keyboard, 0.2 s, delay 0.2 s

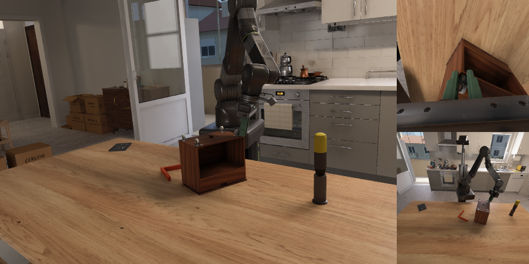R 149 306 1241, -20 97 12, -40 3 -92, 14. Base. Camera 503, -2 23 97, 100 7 0

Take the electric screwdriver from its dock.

> d3 r8 s1
